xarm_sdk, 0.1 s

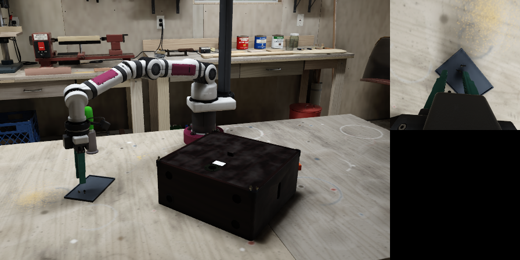R 340 -481 65, 3 -5 -100, -96 -26 -1, 31. Camera 1333 -389 553, -91 24 -34, 26 97 0
arm.set_servo_cartesian([339.6, -481.1, 64.7, -179.3, -3.3, -74.7])
arm.set_gripper_position(330)

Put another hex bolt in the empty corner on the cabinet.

arm.set_servo_cartesian([327.2, -495.3, 38.9, -178.6, -3.6, -78.6])
